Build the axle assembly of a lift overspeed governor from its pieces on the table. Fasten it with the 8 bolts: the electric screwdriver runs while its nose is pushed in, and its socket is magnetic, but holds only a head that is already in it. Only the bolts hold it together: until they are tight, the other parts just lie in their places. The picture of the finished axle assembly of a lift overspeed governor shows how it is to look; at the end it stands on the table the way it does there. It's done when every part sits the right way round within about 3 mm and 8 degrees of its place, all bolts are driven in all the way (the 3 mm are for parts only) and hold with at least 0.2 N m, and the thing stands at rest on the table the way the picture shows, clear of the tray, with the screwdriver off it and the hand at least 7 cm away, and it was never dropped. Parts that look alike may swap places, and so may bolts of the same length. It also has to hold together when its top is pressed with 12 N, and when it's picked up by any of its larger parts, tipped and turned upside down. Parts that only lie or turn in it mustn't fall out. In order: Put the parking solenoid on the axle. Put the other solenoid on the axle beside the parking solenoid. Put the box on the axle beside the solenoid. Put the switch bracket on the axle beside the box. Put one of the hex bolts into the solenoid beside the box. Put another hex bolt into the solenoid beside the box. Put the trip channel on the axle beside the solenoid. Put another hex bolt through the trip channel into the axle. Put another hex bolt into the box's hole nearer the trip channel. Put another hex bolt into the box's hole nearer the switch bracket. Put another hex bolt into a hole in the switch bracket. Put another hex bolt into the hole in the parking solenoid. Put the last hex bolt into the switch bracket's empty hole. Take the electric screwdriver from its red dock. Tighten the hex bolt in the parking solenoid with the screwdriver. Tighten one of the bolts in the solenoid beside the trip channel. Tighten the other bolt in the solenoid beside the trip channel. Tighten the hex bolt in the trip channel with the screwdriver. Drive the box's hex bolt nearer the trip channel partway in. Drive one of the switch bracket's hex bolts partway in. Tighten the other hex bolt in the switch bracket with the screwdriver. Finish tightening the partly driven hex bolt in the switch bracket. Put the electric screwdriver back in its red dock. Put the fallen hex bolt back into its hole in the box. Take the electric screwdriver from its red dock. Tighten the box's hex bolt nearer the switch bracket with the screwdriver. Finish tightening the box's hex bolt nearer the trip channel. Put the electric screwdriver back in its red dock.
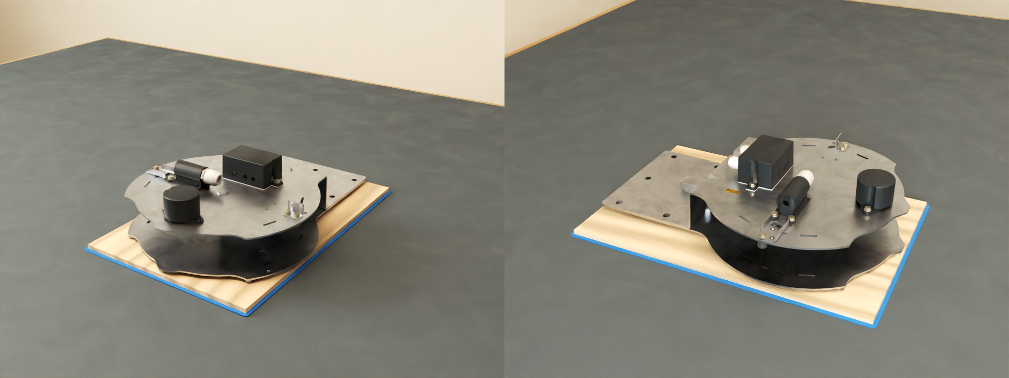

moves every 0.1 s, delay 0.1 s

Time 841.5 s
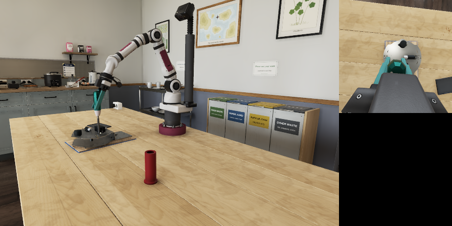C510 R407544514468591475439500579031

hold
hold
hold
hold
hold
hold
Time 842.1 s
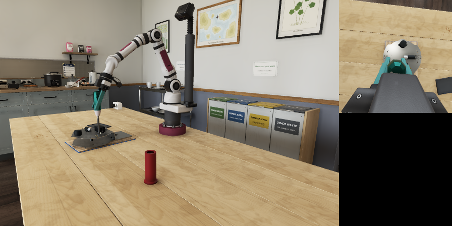C510 R407544514468591475439500579031

hold
hold
hold
hold
hold
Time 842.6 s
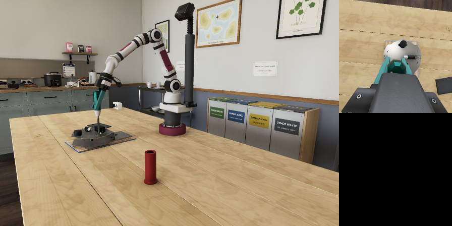C510 R407544514468591475439500579031

hold
hold
hold
hold
hold
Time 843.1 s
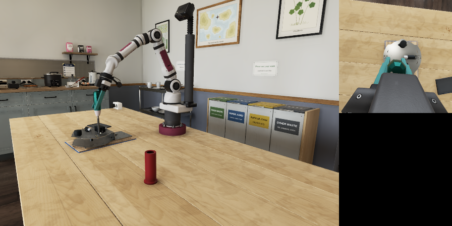C510 R407544514468591475439500579031

hold
hold
hold
hold
hold
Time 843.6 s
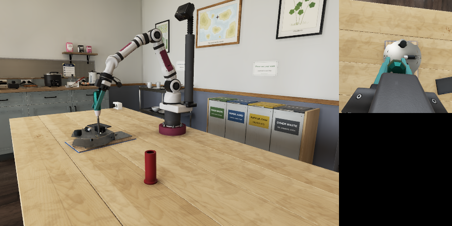C510 R407544514468591475439500579031

hold
hold
hold
hold
hold
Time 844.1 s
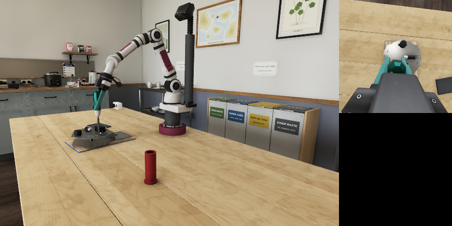C510 R407544514468591475439500579031

hold
hold
hold
hold
hold
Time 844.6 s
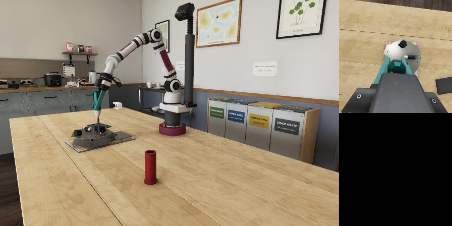C510 R407544514468591475439500579031

hold
hold
hold
hold
hold
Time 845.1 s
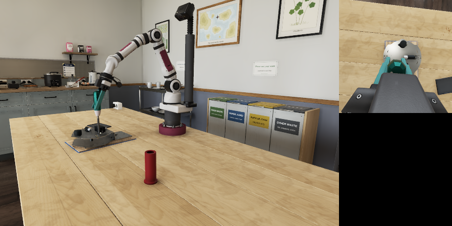C510 R407544514468591475439500579031

hold
hold
hold
hold
hold
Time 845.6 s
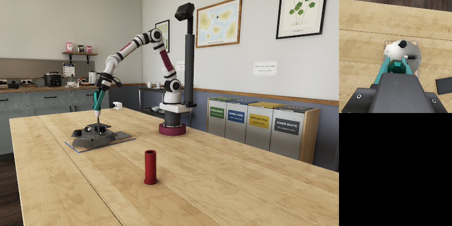C510 R407544514468591475439500579031

hold
hold
hold
hold
hold
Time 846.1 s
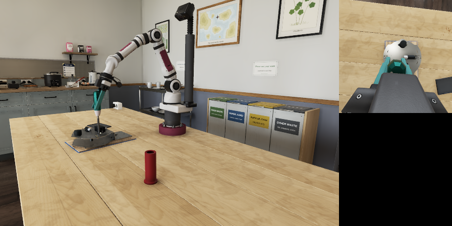C510 R407544514468591475439500579031

hold
hold
hold
hold
hold
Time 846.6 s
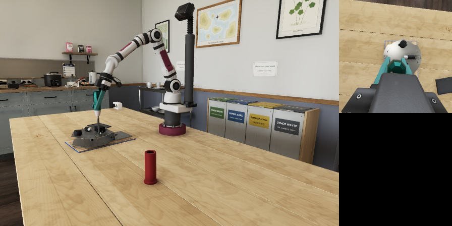C510 R407544514468591475439500579031

hold
hold
hold
hold
hold
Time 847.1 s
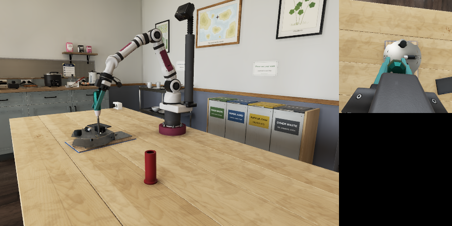C510 R407544514468591475439500579031

hold
hold
hold
hold
hold
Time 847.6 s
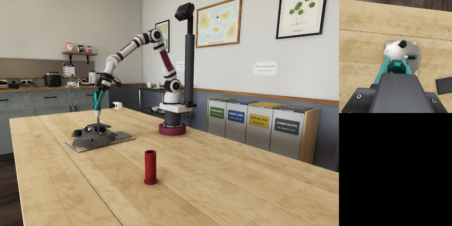C510 R407544514468591475439500579031

hold
hold
hold
hold
hold
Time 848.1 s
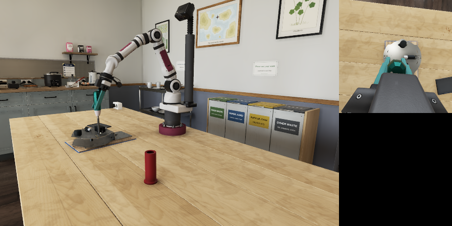C510 R407544514468591475439500579031

hold
hold
hold
hold
hold
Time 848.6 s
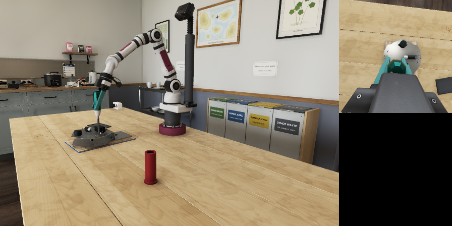C510 R407544514468591475439500579031

hold
hold
hold
hold
hold
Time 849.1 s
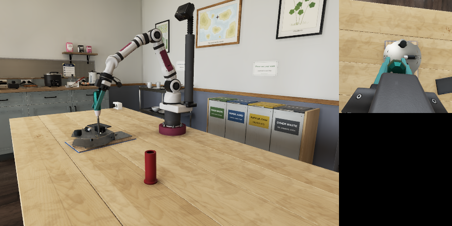C510 R407544514468591475439500579031

hold
hold
hold
hold
hold
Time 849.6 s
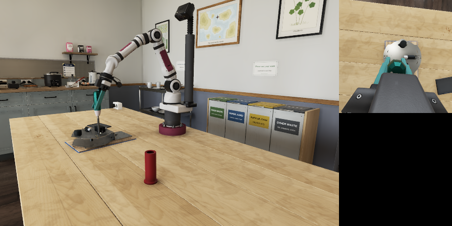C510 R407544514468591475439500579031

hold
hold
hold
R500496500
R499491500
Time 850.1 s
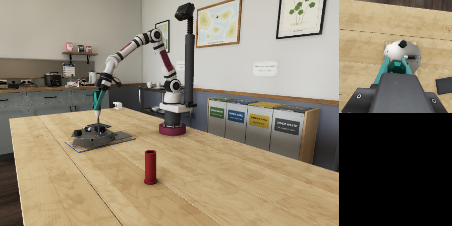C510 R407544514468591475439500579031

R496488496501500499500
R493489488503500496500
R491493476505500493500
R489495465506500491500
R490499464505500491500
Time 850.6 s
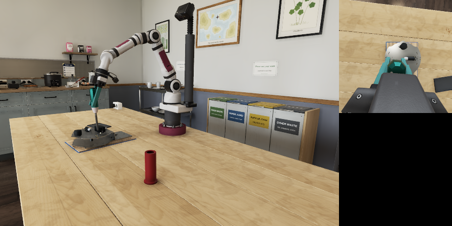C510 R404539509473594480439500579031

R492502471504500493500
R494504482503500496500
R497505492
R499504498500500499500
hold
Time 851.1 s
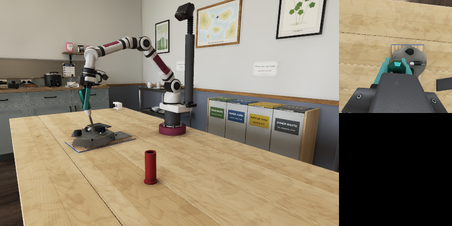C510 R401541496484598488439500579031

hold
hold
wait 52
R501501501
R502503502
R502504502
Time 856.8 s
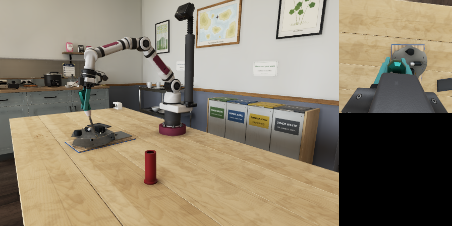C510 R401542496485598488439501579031

R502503501
R501503501
R501503501
hold
R500501500
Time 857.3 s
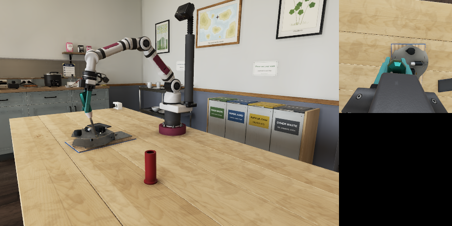C510 R401544497485598488439501579031

R500501500
R501502501
R501503501
R501502501
hold
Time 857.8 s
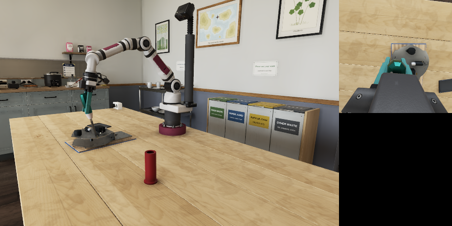C510 R402545497485598488439501579031

R501502501
hold
hold
R500501500
R500500500
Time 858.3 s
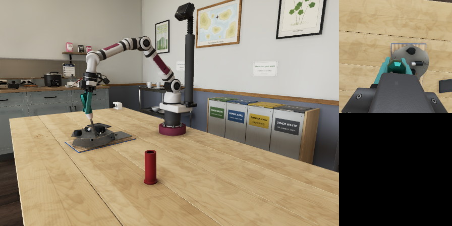C510 R402545497485598487439501579031

R500499500
R500498500
R500497500
hold
R502497502498500502500
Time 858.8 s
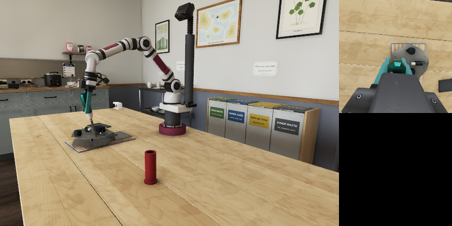C510 R402545497485598488439501579031

R506497504496500506500
R509497506495500508500
R510496507495500507500
R510497508495500507500
R510498507495500507500
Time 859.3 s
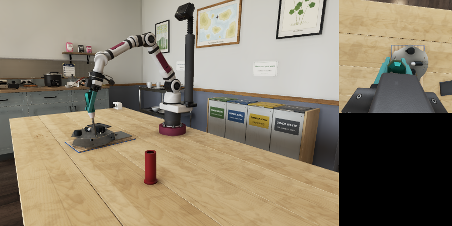C510 R404544499476595482439500579031

R508498505496500505500
hold
R501500501
R500500500
hold
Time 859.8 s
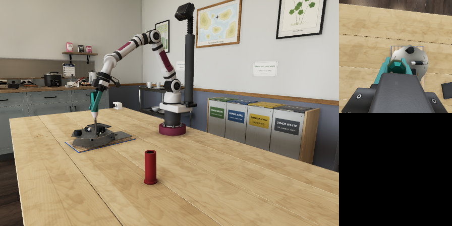C510 R408544501468591476439500579031

hold
hold
hold
hold
hold
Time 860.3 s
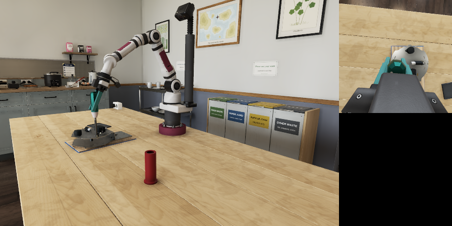C510 R408544501468591475439500579031

hold
hold
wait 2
R500501500
R500502500
R500503500
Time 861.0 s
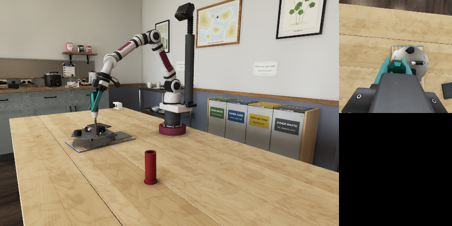C510 R408544501468592476439500579031

R500504500
R500504500
R500504500
hold
hold
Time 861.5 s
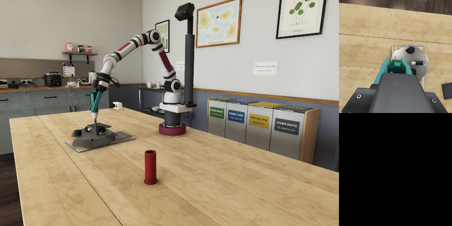C510 R408544501468592476439500579031

hold
hold
R500504501
hold
hold
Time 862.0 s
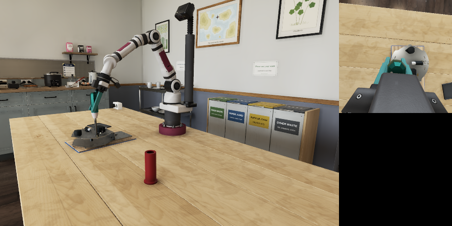C510 R408545501468592475439500579031

hold
hold
hold
hold
hold
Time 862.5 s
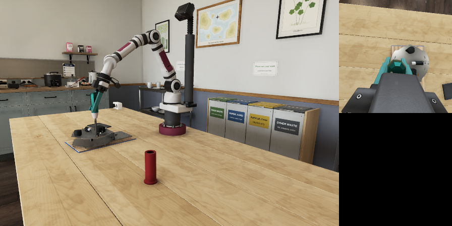C510 R408545502468591475439500579031

hold
hold
hold
hold
hold
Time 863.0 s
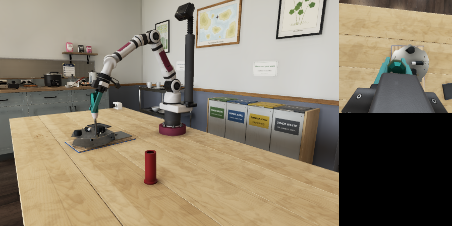C510 R408545502468591475439500579031

hold
R499501500
R499500500
R500500501
R500500501500500501500
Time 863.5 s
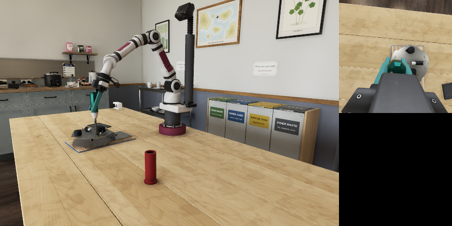C510 R407544501468592476439500579031

hold
hold
hold
hold
hold
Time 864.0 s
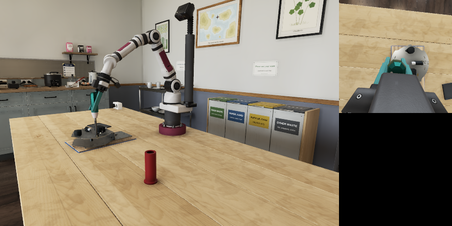C510 R408544502468591475439500579031

hold
hold
hold
hold
hold
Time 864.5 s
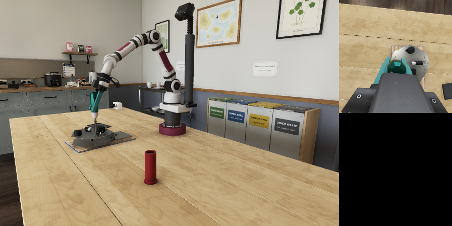C510 R408544502468591475439500579031

hold
hold
hold
hold
hold
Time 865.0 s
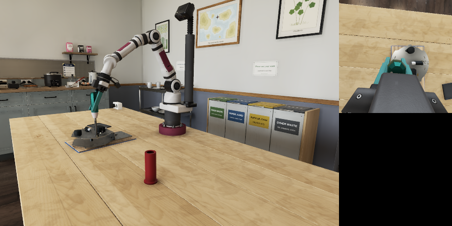C510 R408544502468591475439500579031

hold
hold
hold
hold
hold
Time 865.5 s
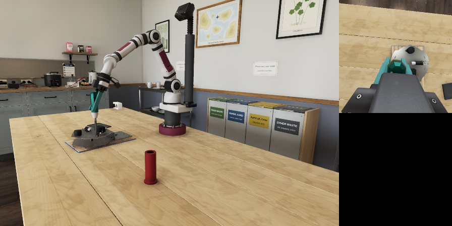C510 R408544502468591475439500579031

hold
hold
hold
hold
hold
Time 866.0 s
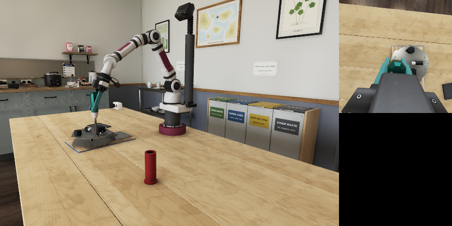C510 R408544502468591475439500579031

hold
hold
hold
hold
hold
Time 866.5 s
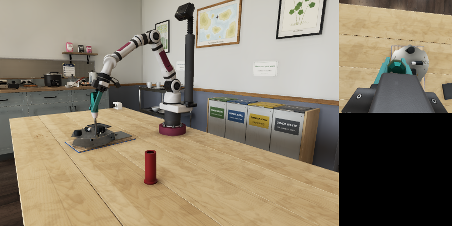C510 R408544502468591475439500579031

hold
hold
hold
hold
hold
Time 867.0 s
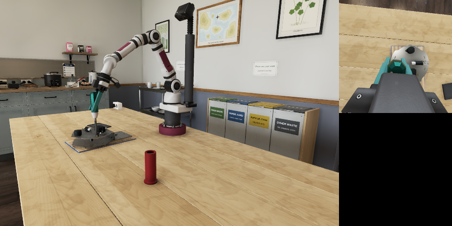C510 R408544502468591475439500579031

hold
hold
hold
hold
hold
